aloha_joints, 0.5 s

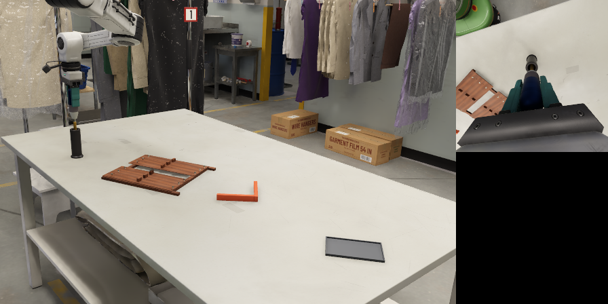R joints -31 69 -92 64 -108 79 -78, 536 528 218, 0 0 -100, 8 100 0, 34. Torso joints 605. Base. Camera -189 -1248 644, 61 72 -32, 77 -64 3
[-0.548, 1.211, -1.602, 1.117, -1.887, 1.386, -1.362, 0.36, 0.605, 0.000, 0.000, 0.000]

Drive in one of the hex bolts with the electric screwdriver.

[-0.445, 1.301, -1.548, 1.330, -1.836, 1.532, -1.235, 0.00, 0.605, 0.000, 0.000, 0.000]
